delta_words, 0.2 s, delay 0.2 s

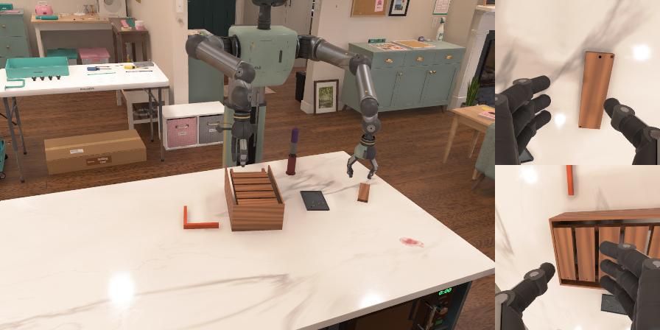R 16 714 1416, 4 98 -21, -14 21 97, 52, tips 0 -36 145, 23 33 146, 0 34 147, -23 33 147. L 551 887 1676, -2 100 0, 95 2 -30, 61, tips 0 40 145, 23 -39 146, 0 -39 146, -23 -39 146. Base. Camera 1729, 2 46 89, 100 -5 0

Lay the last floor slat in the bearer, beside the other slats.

R left 1 tipaway 0 open 1t500500500i500500500m500500500r500500500 L left 1 tipaway 0 open 1t500501500i500500500m500500500r500500500 B512532500
